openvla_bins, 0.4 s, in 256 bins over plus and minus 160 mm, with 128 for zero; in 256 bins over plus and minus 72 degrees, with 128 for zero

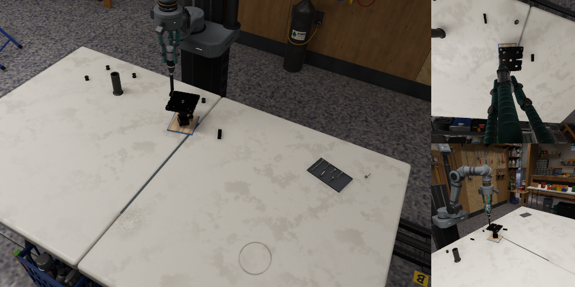R -171 -327 1429, -4 70 71, 88 -31 36, 32. Base. Camera 1098, 4 -71 -71

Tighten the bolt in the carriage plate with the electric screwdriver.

159 151 124 128 134 135 1 128 128 128
